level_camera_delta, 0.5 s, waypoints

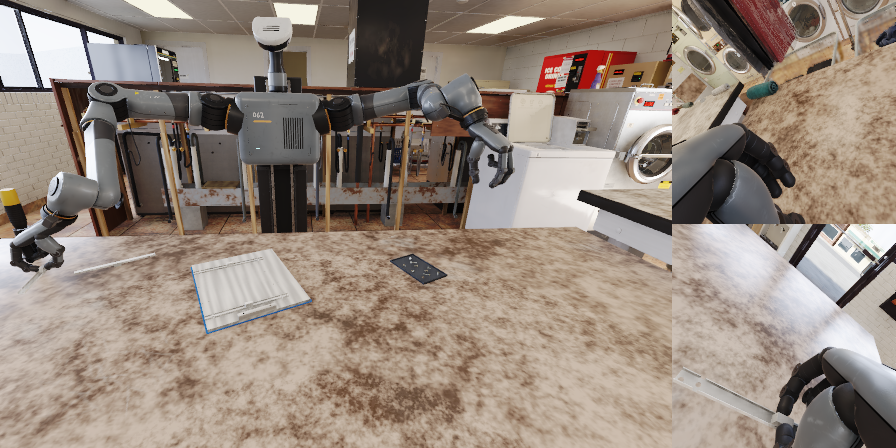R -700 407 653, -1 100 0, -99 -1 -15, 0, tips 17 34 107, 25 56 109, 6 45 64, -14 43 57. L 370 181 741, 0 100 0, -72 0 70, 25, tips 17 -26 123, 25 -68 125, 6 -68 125, -13 -40 66. Base. Camera 1245, 1 38 92, 100 -2 0

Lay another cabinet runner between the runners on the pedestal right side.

R661498503501431500501t501506498i500494497m500500501r500500500 L500500500500500500501t500500500i500500500r500500499 B500500500
